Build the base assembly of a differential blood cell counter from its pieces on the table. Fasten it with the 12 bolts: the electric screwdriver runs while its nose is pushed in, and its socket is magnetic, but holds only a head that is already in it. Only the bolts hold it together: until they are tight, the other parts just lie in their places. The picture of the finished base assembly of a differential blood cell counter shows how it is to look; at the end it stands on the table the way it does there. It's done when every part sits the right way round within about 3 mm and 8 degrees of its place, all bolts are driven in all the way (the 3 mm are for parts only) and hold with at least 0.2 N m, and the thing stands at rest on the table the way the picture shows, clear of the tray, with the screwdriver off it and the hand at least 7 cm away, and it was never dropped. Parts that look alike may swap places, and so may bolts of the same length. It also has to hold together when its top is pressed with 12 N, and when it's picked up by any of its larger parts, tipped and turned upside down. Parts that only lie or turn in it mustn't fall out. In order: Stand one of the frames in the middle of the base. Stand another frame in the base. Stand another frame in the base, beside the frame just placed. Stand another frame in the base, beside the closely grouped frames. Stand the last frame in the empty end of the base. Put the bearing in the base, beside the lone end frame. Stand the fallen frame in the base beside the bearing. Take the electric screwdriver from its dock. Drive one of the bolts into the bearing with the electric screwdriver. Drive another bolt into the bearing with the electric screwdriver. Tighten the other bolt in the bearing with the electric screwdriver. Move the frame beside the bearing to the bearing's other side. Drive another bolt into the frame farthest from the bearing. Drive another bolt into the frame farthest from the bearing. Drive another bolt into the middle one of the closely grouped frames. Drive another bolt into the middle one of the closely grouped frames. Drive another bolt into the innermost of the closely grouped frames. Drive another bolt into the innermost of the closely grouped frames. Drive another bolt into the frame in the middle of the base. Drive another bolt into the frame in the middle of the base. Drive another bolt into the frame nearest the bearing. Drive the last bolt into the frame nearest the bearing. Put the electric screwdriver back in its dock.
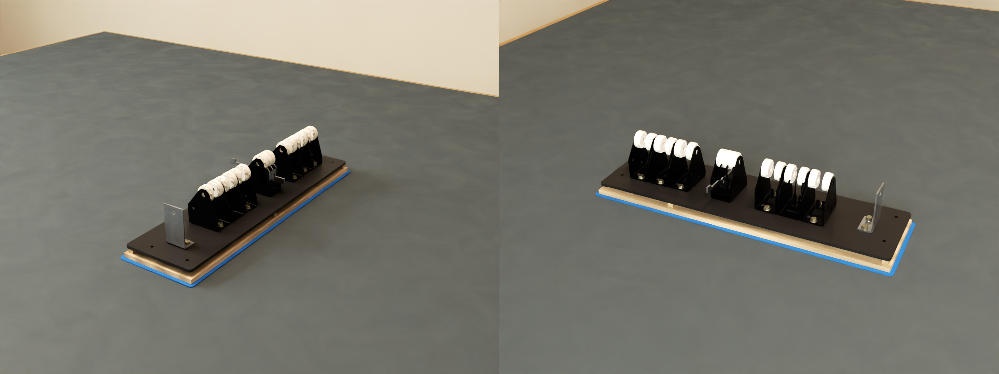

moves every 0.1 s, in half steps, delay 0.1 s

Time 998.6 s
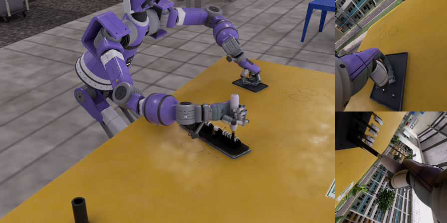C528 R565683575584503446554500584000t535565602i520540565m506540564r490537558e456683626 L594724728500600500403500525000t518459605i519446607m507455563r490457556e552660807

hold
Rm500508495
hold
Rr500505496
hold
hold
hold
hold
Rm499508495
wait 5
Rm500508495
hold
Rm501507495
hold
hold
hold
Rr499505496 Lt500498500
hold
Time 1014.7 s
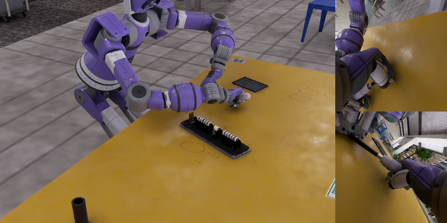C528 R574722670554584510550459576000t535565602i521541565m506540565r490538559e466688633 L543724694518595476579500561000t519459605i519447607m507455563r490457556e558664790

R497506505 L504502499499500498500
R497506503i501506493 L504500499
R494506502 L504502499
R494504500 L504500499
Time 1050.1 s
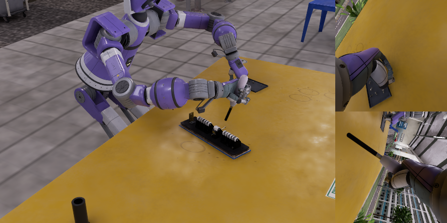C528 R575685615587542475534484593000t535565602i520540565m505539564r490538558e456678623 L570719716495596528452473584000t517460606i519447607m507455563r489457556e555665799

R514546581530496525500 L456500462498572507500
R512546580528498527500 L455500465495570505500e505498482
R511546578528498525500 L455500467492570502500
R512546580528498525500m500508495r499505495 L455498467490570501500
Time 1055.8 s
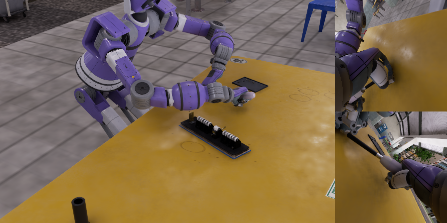C528 R578719665555583509550459576000t535565602i520540565m506540565r490538558e469685634 L544724694518595476579500561000t518459606i520447607m507455563r489457556e555674791

hold
hold
hold
R499500502m499508494
R497502505
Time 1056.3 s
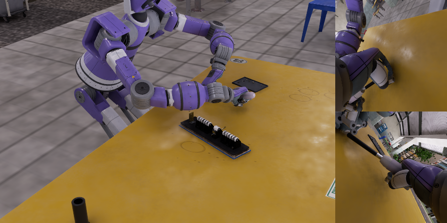C528 R578719666555583509550459576000t535565602i520540565m506540565r490538558e469685634 L544724694518595476579500561000t518460606i519447607m507455563r489457556e555674791

R494506510
R491506511
R489506511
R490502509 L500500500
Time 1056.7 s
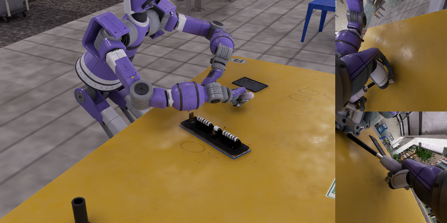C528 R577720668555583509550459576000t535565602i520540565m505540565r490538558e468686633 L544724694518595476579500561000t518460606i519447607m507455563r489457556e555674791

R496500507
R499500504
hold
R499502502
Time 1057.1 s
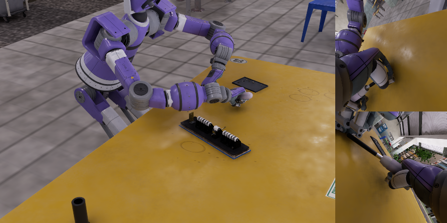C528 R576721669554583509550459576000t535565602i520540565m505540565r490538558e468686633 L544724694518595476579500561000t518460606i519447607m507455563r489457556e555674791

Ri501506493
R498502501
R498502499
R496500499m501508494
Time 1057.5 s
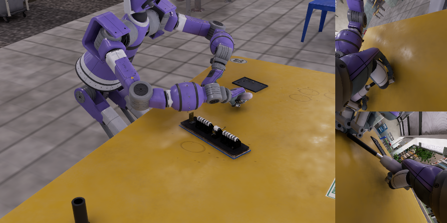C528 R576721669554583509550459576000t535565602i521540565m505540565r490538558e467686633 L544724694518595476579500561000t518460606i519447607m507455563r489457556e555674791

R496498499
R496496501
R497496503
R499496504
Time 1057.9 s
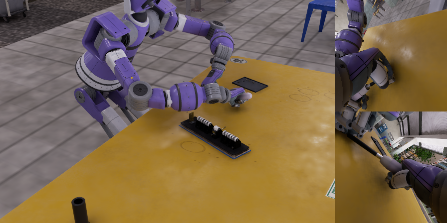C528 R576721669554583509550459576000t535565602i521540565m506540565r490538558e467686633 L544724694518595476579500561000t519460606i519447607m507455563r489457556e555674791

R502498506
R502500506m500508494
R501502504
R501504502i500506493m499508494 Li501503498m500500501r500500501
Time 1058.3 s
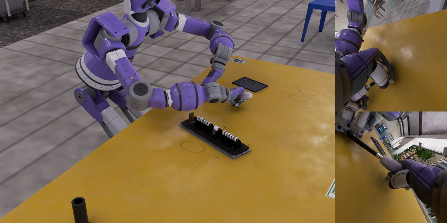C528 R576721669554583509550459576000t535565602i521540565m506540564r490538558e467686633 L544724694518595476579500561000t519460606i519447607m507455563r489457556e555674791

R500506500r500506496
R498506499 Lt499497498m500501502r501501502
R494502500
R492500502
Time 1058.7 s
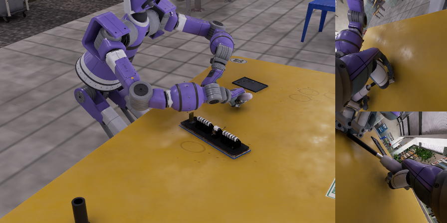C528 R576722669554584509550459576000t535565602i520540565m505540565r490538558e467686633 L544724694518595476579500561000t519460606i519446607m507456565r490458558e555674791

R493500506 Lt499496498
R494502510 Li500504498r500499499
R493504510 Lm500499499
R493504510
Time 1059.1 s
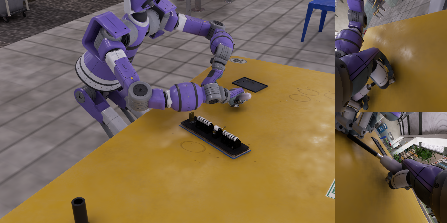C528 R575722670554584509550459576000t535565602i520540565m505540565r490538558e467686633 L544724694518595476579500561000t519460606i519446607m507456564r490457557e555674791

R494504510 Lm500499498r500500499
R497502511m501508495
R497504511
R496506507
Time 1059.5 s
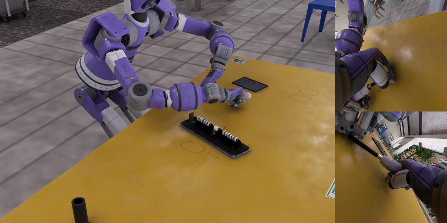C528 R575722671554584510550459576000t535565602i520540565m506540565r490538559e467686633 L543724694518595476579500561000t519460606i519446607m507455563r490457556e555674791

R495508505i501506493 Lt498496498
R495508504
R493506504r499505495
R490504503
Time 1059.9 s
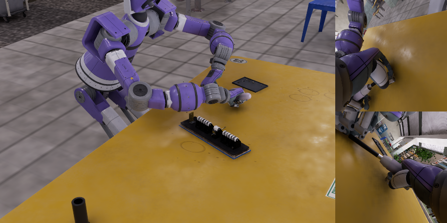C528 R575722670554584510550459576000t535565602i520540565m506540565r490538559e467687633 L543724694518595476579500561000t519460606i519446607m507455563r490457556e555674791

R490500503
R491500505
R494498508
R496498509
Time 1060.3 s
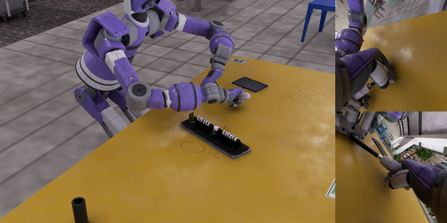C528 R574721670554584509550459576000t535565602i520540565m506540565r490537558e466686632 L543724694518595476579500561000t519460606i519446607m507455563r490457556e555674791

hold
R496500509m500507494
R498502509
R498504509
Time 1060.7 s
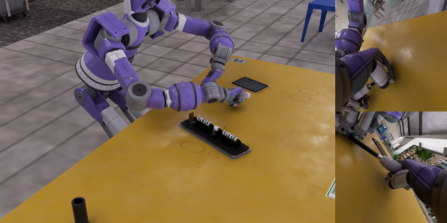C528 R575721671554583509550459576000t535565602i520540565m506539564r490537558e466686633 L543724694518595476579500561000t519460606i519446607m507455563r490457556e555674791

R499504504r500506496
R499502498m500508494
R503500495 Li501505498
R505498495
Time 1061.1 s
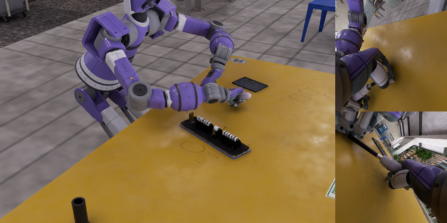C528 R575721670554584510550459576000t535565602i520540565m506539564r490537558e467686633 L543724694518595476579500561000t519460606i519446607m507455563r490457556e555674791

R503498495
hold
Lt498496498
Rm500508495
